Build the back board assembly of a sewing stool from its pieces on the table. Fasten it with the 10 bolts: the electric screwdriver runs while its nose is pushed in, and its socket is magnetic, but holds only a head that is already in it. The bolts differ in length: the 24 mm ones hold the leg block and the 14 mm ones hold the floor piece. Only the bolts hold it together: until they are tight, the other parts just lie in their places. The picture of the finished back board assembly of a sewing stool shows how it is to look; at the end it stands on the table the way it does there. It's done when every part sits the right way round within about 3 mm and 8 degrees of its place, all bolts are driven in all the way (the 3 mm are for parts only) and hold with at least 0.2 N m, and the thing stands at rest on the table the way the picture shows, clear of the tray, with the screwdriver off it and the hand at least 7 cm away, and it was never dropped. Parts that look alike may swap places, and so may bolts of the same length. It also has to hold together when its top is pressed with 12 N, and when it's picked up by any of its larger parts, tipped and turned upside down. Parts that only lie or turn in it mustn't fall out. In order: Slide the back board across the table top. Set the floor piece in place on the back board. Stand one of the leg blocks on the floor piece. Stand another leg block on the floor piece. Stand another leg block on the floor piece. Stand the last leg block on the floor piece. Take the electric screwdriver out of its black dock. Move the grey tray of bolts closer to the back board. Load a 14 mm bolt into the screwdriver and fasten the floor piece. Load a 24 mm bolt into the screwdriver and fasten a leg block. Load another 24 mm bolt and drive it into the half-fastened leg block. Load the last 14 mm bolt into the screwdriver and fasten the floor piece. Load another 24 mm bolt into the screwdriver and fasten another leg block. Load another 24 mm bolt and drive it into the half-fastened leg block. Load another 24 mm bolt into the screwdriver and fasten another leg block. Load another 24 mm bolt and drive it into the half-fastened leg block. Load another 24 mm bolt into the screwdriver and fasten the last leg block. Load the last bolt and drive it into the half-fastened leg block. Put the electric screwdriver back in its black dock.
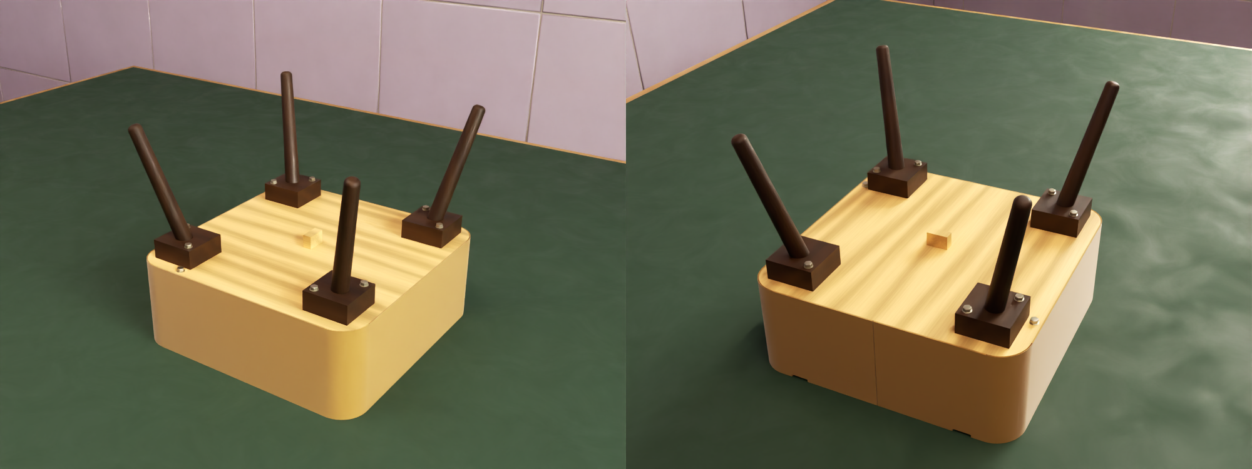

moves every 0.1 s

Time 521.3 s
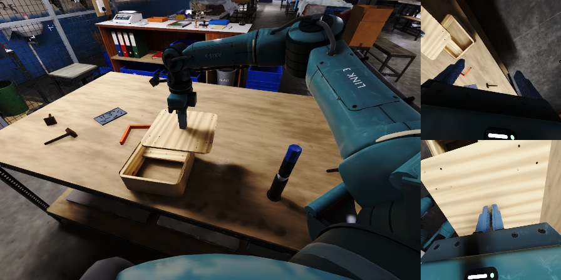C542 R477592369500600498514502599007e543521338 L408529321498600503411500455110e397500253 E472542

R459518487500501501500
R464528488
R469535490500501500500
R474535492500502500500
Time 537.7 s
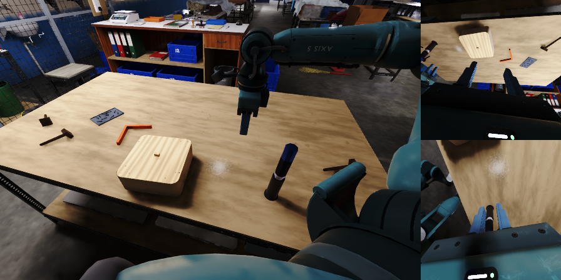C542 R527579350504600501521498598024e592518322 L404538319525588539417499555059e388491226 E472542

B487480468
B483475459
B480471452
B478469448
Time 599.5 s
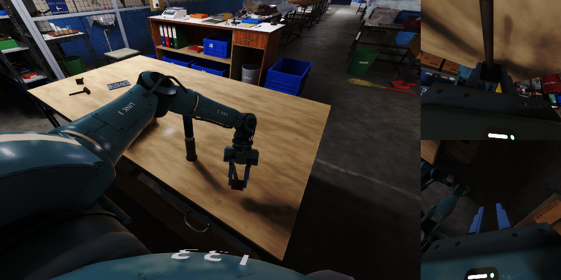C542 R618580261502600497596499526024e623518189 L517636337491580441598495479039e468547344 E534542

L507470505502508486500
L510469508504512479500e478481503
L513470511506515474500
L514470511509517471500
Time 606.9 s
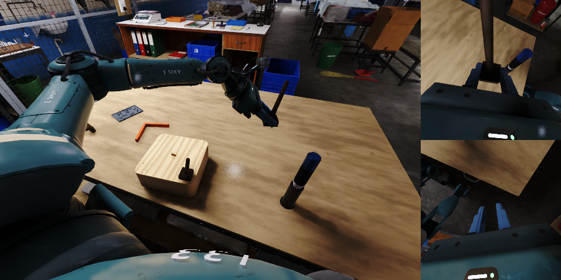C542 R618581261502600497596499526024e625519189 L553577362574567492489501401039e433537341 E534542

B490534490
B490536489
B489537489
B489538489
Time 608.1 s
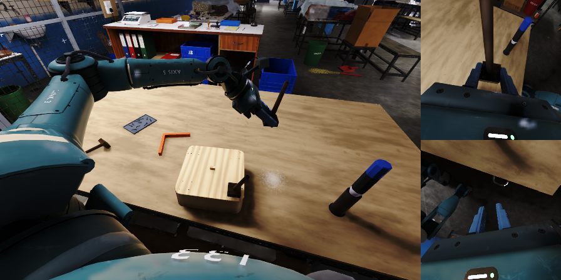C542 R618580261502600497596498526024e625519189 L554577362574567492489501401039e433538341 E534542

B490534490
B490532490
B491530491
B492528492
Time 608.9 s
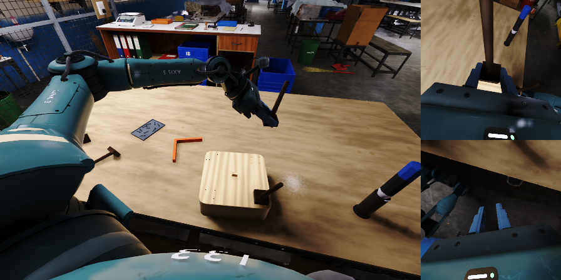C542 R618581261502600497596498526024e624519189 L554577362574567492489501401039e432538341 E534542

B496514496
B497511496
B497508497
B498505499
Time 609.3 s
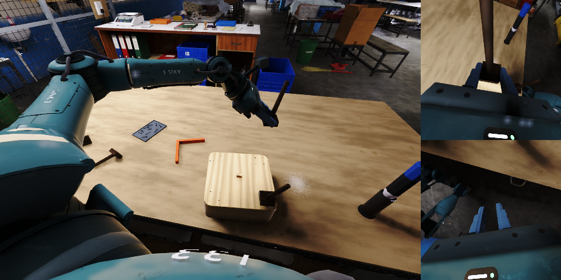C542 R618581261502600497596498526024e624518189 L553577362574567492489501401039e432538341 E534542

hold
hold
hold
hold
hold
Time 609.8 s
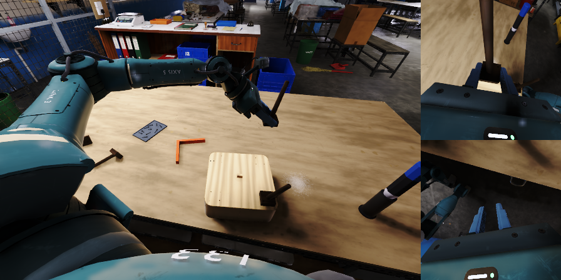C542 R618581261502600497596499526024e623519189 L553577362574567492489501401039e431538342 E534542

hold
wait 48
L500502500
L500507500
L501515499
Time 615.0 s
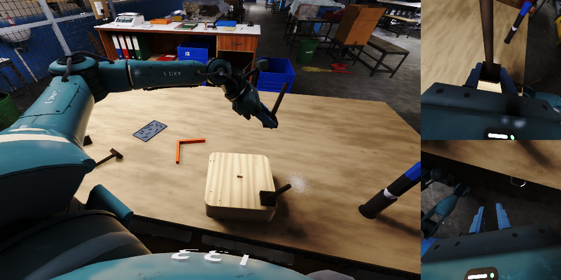C542 R618581261502600497596499526024e623519189 L553579362574567492489501401039e431538342 E534542

L501525499
L501534499
L500541500
L501544500500499500500
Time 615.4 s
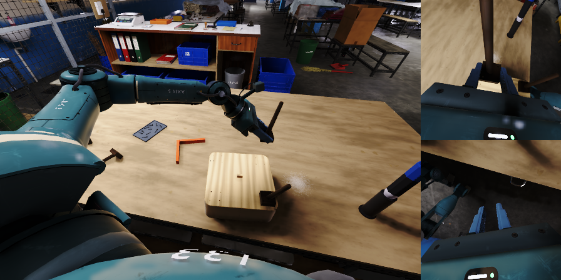C542 R618581261502600497596499526024e623519189 L554595362574567492489501401039e433544342 E534542

L501545499
L501543498
L501538498
L500530500e506510500
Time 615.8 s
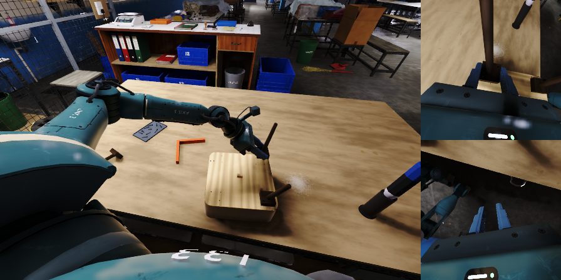C542 R618581261502600497596499526024e623519189 L554613361574567493489501401039e435552342 E534542

L501520500
L501511500
hold
hold
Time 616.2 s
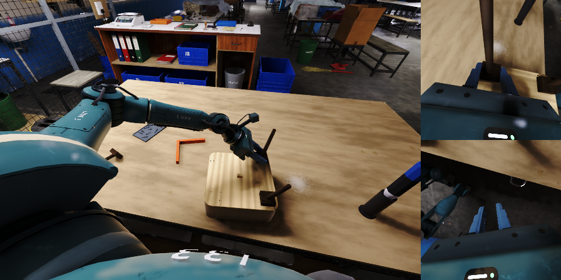C542 R618581261502600497596499526024e623519189 L555617362574567493489501401039e437554342 E534542

hold
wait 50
L500502500
L499505500
L499506500
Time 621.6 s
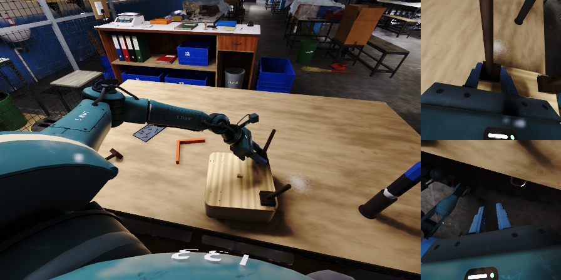C542 R618581261502600497596499526024e623519189 L554618362574567493489501401039e437554342 E534542

L500506501
L500505501
L500503500
L500502501
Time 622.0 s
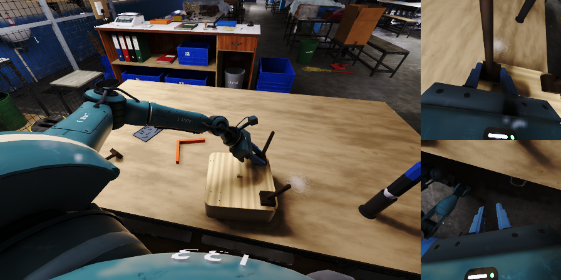C542 R618581261502600497596499526024e623519189 L554620362574567493489501401039e437556341 E534542

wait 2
L499501500
hold
L499501499
hold
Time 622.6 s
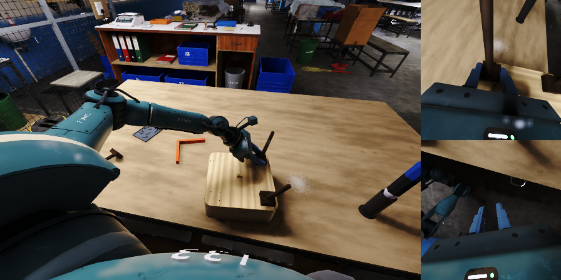C542 R618581261502600497596499526024e623519189 L554620362574567493490501401039e437556341 E534542

L500501499
L501501499
hold
L500502500
hold
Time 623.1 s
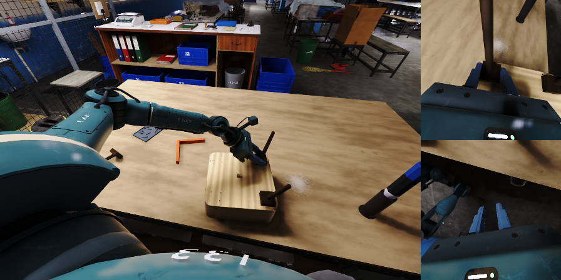C542 R618581261502600497596499526024e623519189 L555620362574567493489501401039e437556341 E534542

L499502499
L499502499
hold
hold
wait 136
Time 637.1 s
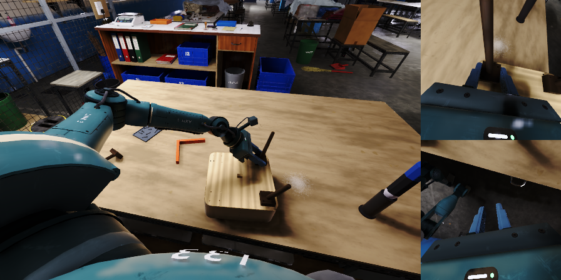C542 R618581261502600497596499526024e623519189 L555620362574567493490502401039e437556341 E534542

R500500500500499500536 L499501499500500500517
R500500501501496499500
R500500501501492499500
R499501502502484498500 L500498500
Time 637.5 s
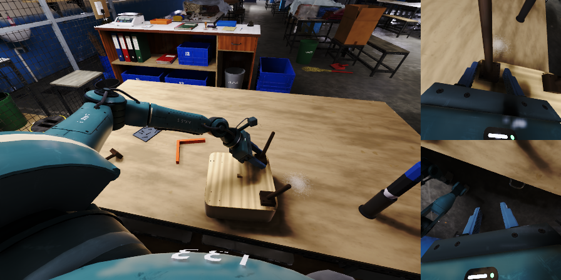C542 R618581262504600499594497535047e623519189 L554621362574567493490502401056e437556341 E534542

R499502504503476496500 L499498500
R499503505503470494500 L496496500
R499503505503467494500 L493493500
R499503505503465493500e500501496 L489489501
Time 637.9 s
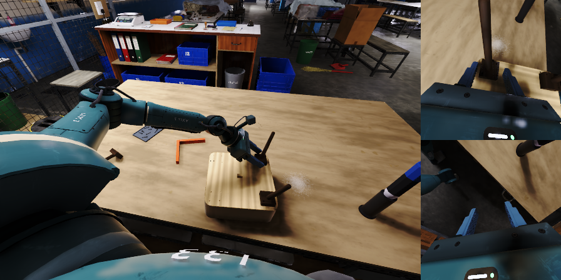C542 R618582265511599507567488573060e624521188 L552619362574567493490502401056e435555341 E534542

R498503506503465492500 L485485501500500501500
R498502506502465491500 L479482500500500503500
R499502506501465491500 L474480500501501506500
R499503506500466490500 L468478499502502512500
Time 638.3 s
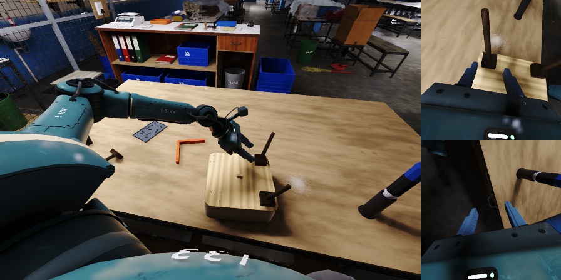C542 R618583270518597517518479596060e624522187 L542611362569572494489502401056e427550339 E534542

R498503506500466489500e499500498 L463476498503502517500
R499502506500466488500 L460474497504503520500
R499501505499466487500 L458474495504504522500
R498502505498466487500 L456474494504504522500
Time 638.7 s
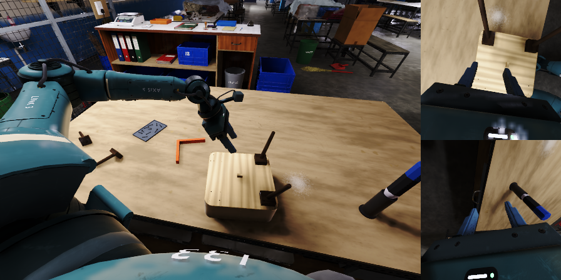C542 R617582273524593527465482592060e623522186 L523601360545589496483504401056e420539337 E534542

R498502505497467487500 L455474494504504522500
R498501505497471487500 L455473495503504523500
R499501504497475488500 L456473496502504523500
R499502503498482492500 L459474496502504521500e498485497
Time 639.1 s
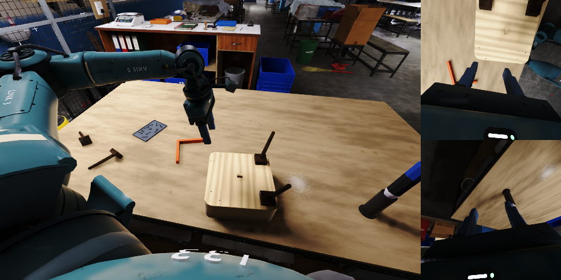C542 R615583276528590534428496570060e624523186 L503591358514599499477502403056e415533334 E534542

R500501502499490495500 L464478496502504518500
R500500500500496498500 L475484497501503513500
R500500500 L486490498500502508500
R500500500500500500500 L494495499500501505500
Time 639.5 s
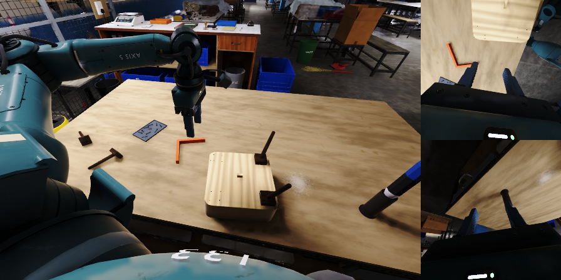C542 R615583277529589536424498565060e624523185 L492585357498600501473500404056e415529333 E534542

L498499499
hold
hold
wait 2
B499502500
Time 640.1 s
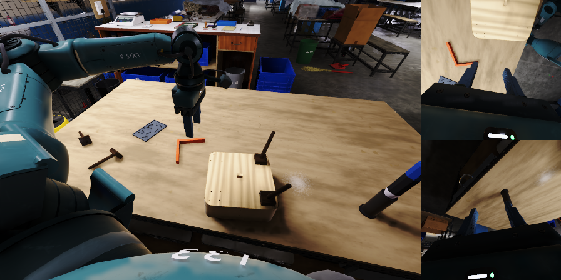C542 R614583276529589536424498565060e624523186 L492585357496600501473500404056e415529333 E534542

B498504500
B498506500
B497508500
B496510500
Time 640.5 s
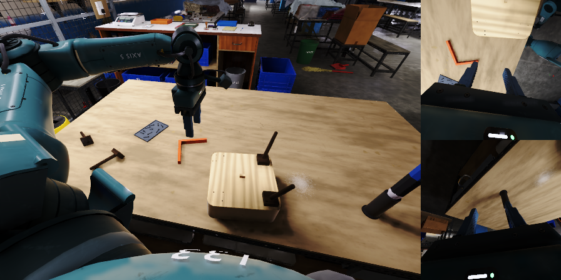C542 R614583276529589536424498565060e623523186 L492585357496600501473500404056e415529333 E534542

B495512500
B494514500
B493516500
B492518501
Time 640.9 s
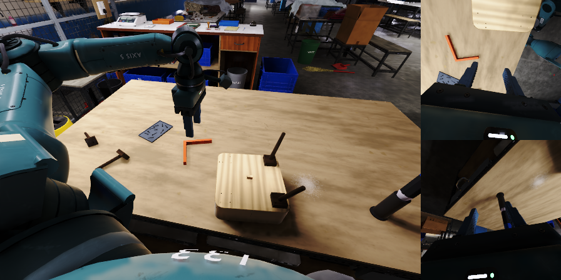C542 R614583276529589536424498565060e623523186 L492585357496600501473500404056e415529333 E534542

B491521501
B491522500
B491524500
B490525500
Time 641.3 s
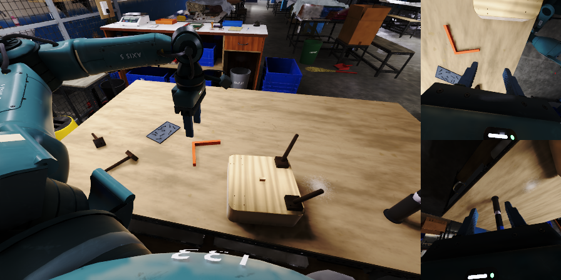C542 R614583276529589536424498565060e624523186 L492585357496600501473500404056e415529333 E534542

B488527501
B488529501
R500500500 B487531500
B487532500
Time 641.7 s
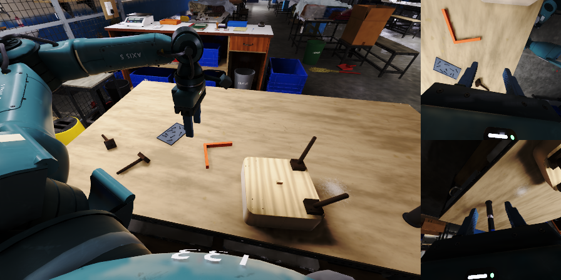C542 R614583276529589536424498565060e624523186 L492585357496600501473500404056e415529333 E534542

B486532500
B486533501
B486535501
B485537501
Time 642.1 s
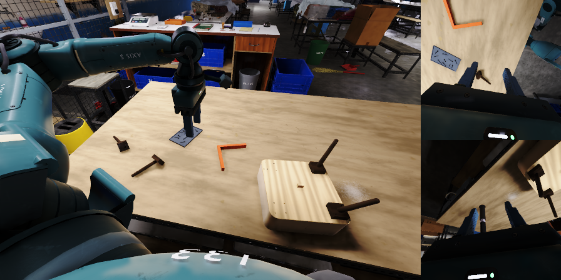C542 R615583277529589536424498565060e624523186 L492585357496600501473500404056e415529333 E534542

B484538500
B484538500
B484538500
B484539501
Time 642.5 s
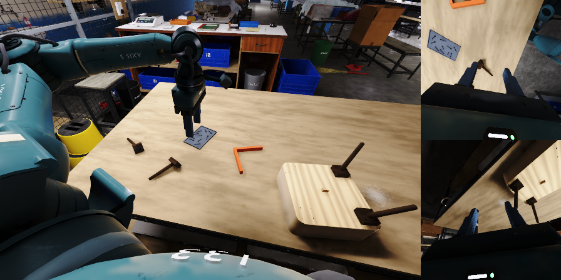C542 R614583277529589536424498565060e623523186 L492585357496600501473500404056e415529333 E534542

B484539501
B483540501
B483540500
B483540500
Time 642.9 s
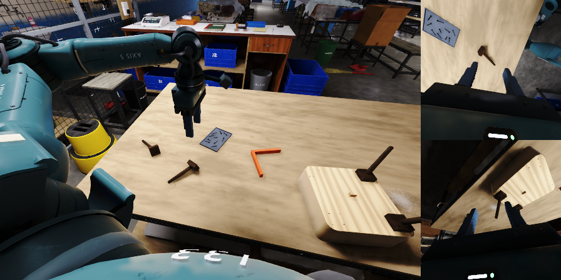C542 R615583277529589536424498565060e624523186 L492585357496600501473500404056e415529333 E534542

B484540501
B484540501
B483540500
B483539500
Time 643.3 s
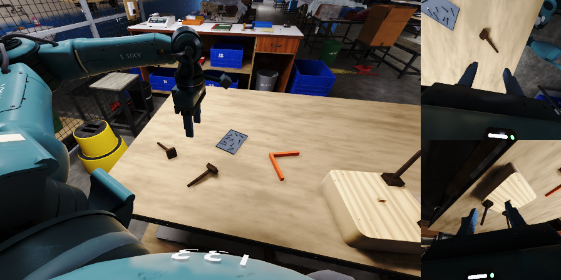C542 R615583276529589536424498565060e624523185 L492585357496600501473500404056e415529333 E534542

B484539501
B484539501
B484538500
B485537500
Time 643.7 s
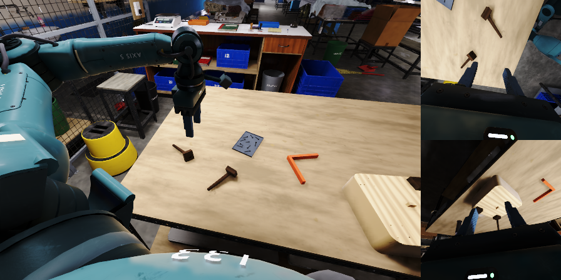C542 R615583276529589536424498565060e624523185 L492585357496600501473500404056e415529333 E534542

B485536501
B485535501
B486534500
B487532500
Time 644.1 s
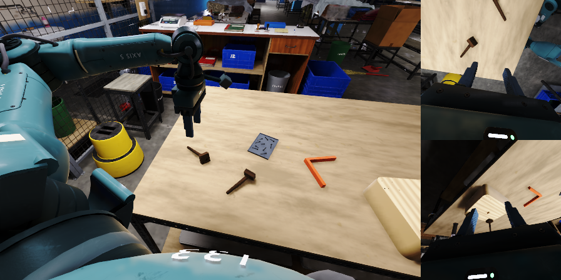C542 R615583277529589536424498565060e624523186 L492585357497600501473500404056e415529333 E534542

B487531501
B487530501
B488528500
B489527500
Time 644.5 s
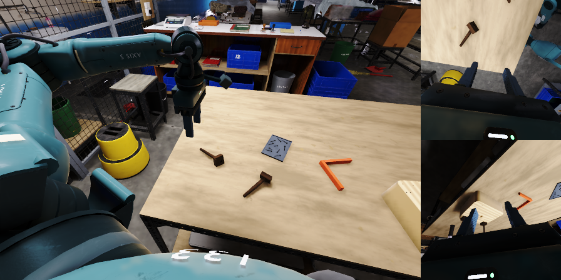C542 R615583277529589536424498565060e624523186 L492585357497600501473500404056e415529333 E534542

B490525500
B490523501
B491521501
B492520500
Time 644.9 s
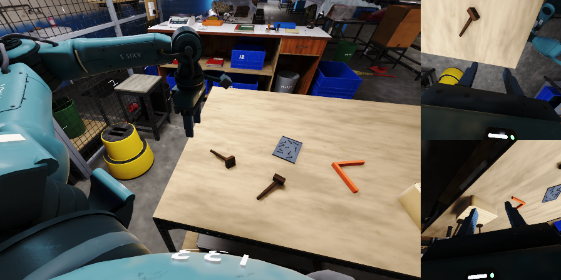C542 R615583277529589536424498565060e624523186 L492585357496600501473500404056e415529333 E534542

B493518500
B493516500
B494514500
B495512500
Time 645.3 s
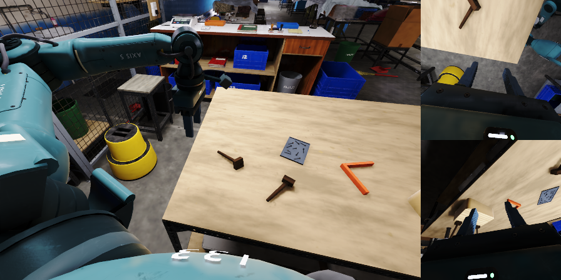C542 R615583277529589536424498565060e624523186 L492585357496600501473500404056e415529333 E534542

B496510500
B497507500
B498505500
B499503500
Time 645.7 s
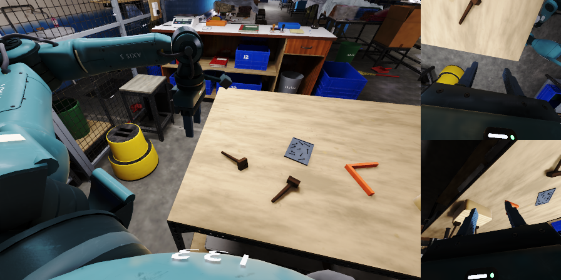C542 R615583277529589536424498565060e624523186 L492585357496600501473500404056e415529333 E534542

hold
hold
hold
hold
